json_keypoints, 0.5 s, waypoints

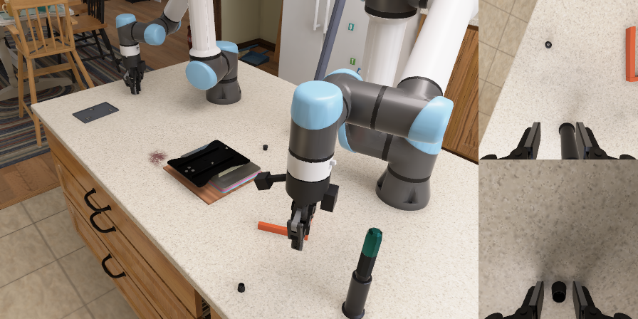R 327 -681 29, -1 0 -100, -87 -50 0, 32. L 573 466 204, -1 0 -100, -90 -43 1, 39. Camera 1036 817 761, -54 -62 -57, -76 65 1
{"right": {"points": [327.8, -681.4, 148.8, 349.6, -667.9, 28.7, 304.5, -694.0, 28.9]}, "left": {"points": [574.7, 465.4, 324.1, 546.9, 453.2, 204.3, 599.9, 478.5, 203.8]}}

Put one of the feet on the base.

{"right": {"points": [327.6, -681.5, 148.7, 349.6, -667.9, 28.7, 304.5, -694.0, 28.8]}, "left": {"points": [644.5, 372.6, 209.6, 620.1, 361.4, 89.6, 668.1, 384.3, 89.5]}}
